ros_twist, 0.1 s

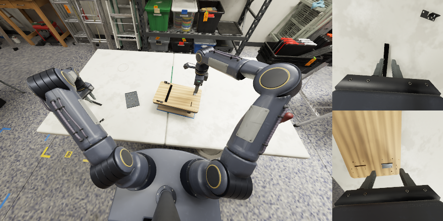R 570 -143 157, 3 -6 -100, 98 -17 3, 67. L 474 585 53, -1 0 -100, -96 29 1, 22. Base. Camera 42 8 694, 52 5 -85, 10 -100 0

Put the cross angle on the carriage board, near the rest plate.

right_twist: {linear: {x: 0.000, y: 0.000, z: 0.000}, angular: {x: 0.00, y: 0.00, z: 0.00}}
right_gripper: {position: 0.067}
left_twist: {linear: {x: -0.002, y: 0.005, z: -0.021}, angular: {x: 0.00, y: -0.08, z: 0.00}}
left_gripper: {position: 0.022}
cmd_vel: {linear: {x: 0.000, y: 0.000}, angular: {z: 0.00}}
